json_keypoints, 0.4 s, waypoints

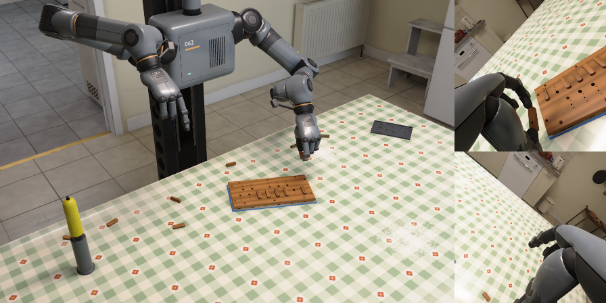R 504 -360 346, 0 0 -100, 100 0 0, 71, tips 17 -13 122, 29 105 124, 6 44 75, -13 40 67. L 577 71 94, 1 -2 -100, -93 35 -2, 18, tips 17 -23 108, 26 -70 108, 6 -45 64, -14 -43 56. Base. Camera 1477 -869 950, -68 48 -55, 59 81 -2
{"right": {"points": [503.6, -359.6, 465.9, 458.5, -359.5, 345.8, 549.2, -359.8, 346.0], "thumb": [16.8, -13.0, 121.8], "index": [29.0, 104.9, 123.5], "middle": [5.6, 43.6, 75.3], "ring": [-13.1, 40.2, 66.9]}, "left": {"points": [575.7, 73.2, 213.6, 559.5, 77.8, 93.3, 594.8, 64.5, 94.0], "thumb": [16.7, -23.0, 108.0], "index": [26.1, -69.8, 108.3], "middle": [5.6, -44.8, 63.5], "ring": [-13.6, -42.7, 56.2]}, "base": [0.0, 0.0, 0.000]}

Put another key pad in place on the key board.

{"right": {"points": [504.5, -359.1, 465.7, 459.0, -359.1, 345.7, 549.9, -359.3, 345.7], "thumb": [16.8, -12.6, 122.0], "index": [29.1, 105.9, 123.5], "middle": [5.6, 43.4, 75.0], "ring": [-12.7, 40.1, 67.5]}, "left": {"points": [582.9, 10.8, 170.5, 574.5, 11.6, 50.3, 596.2, 6.6, 50.8], "thumb": [18.7, -32.2, 105.5], "index": [25.1, -60.4, 103.7], "middle": [5.6, -44.8, 63.4], "ring": [-13.2, -41.2, 57.5]}, "base": [0.1, 0.0, 0.001]}
